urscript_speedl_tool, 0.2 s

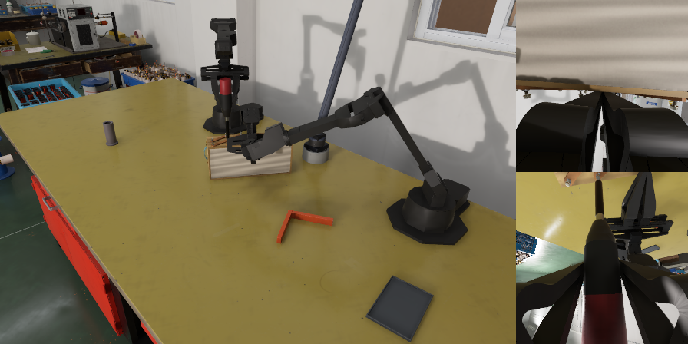R -95 382 1100, 7 66 -75, 100 0 10, 36. L -24 529 1114, -9 31 95, -100 1 -10, 0. Camera 664, 0 50 86, 100 -1 0

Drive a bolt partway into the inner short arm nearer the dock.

speedl(in_tool([0.014, 0.000, 0.005, -0.01, -0.01, 0.00]), a=5) # right
rq_move(154) # right
speedl(in_tool([0.000, 0.000, 0.000, 0.00, 0.00, 0.00]), a=5) # left
rq_move(255) # left
